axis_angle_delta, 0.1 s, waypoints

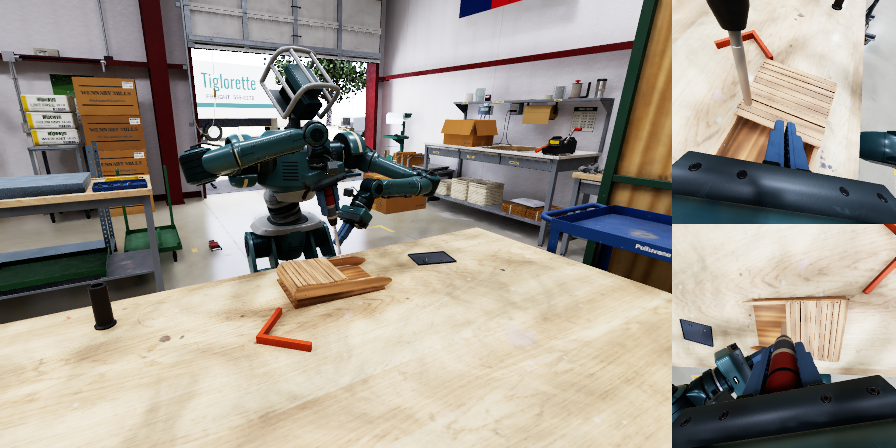R 430 -66 258, -1 21 -98, 11 -97 -21, 30. L 369 -8 132, 16 -68 -71, -99 -14 -9, 3. Base. Camera 1267 -503 512, -84 46 -30, 48 88 1

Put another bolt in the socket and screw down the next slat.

right position: 4.0 1.5 -2.2; rotation: -0.99 -0.01 -0.15 12.2; gripper: 0.0
left position: 1.1 -3.2 -3.9; rotation: 0.03 -0.57 0.82 7.6; gripper: 0.7
base: 0.0 -0.1 0.0
